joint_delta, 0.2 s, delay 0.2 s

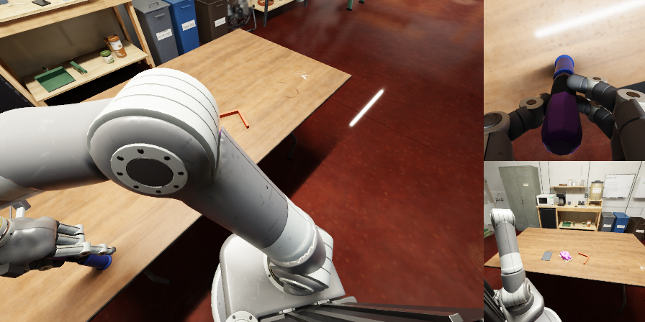R joints -59 28 24 89 -32 79 137, 177 560 163, -5 -2 -100, 27 -96 0, 22, tips 0 -25 174, 30 12 175, 0 20 177, -30 95 176. Torso joints 615. Base. Camera 11 144 713, 56 -11 -82, -19 -98 0

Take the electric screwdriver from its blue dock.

R497473498447481595453485t500522491i500487495m500476491r500501500 B500500500
